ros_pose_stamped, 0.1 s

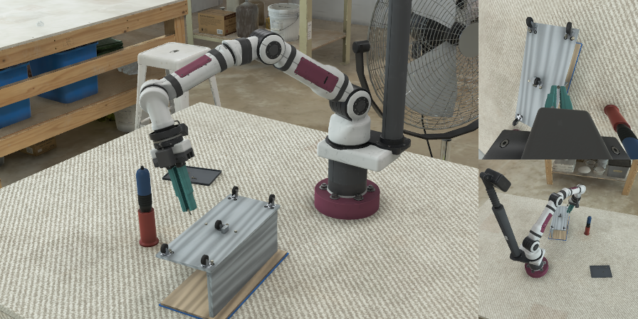R 485 -115 176, 3 34 -94, 29 -90 -32, 6. Camera 1475 824 887, -71 -57 -41, -61 79 -3
pose: {position: {x: 0.4846, y: -0.1146, z: 0.1756}, orientation: {x: -0.974, y: -0.144, z: -0.039, w: 0.169}}
gripper: {position: 0.0062}

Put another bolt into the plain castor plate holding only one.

pose: {position: {x: 0.5193, y: -0.0758, z: 0.1775}, orientation: {x: -0.951, y: -0.279, z: -0.052, w: 0.120}}
gripper: {position: 0.0052}
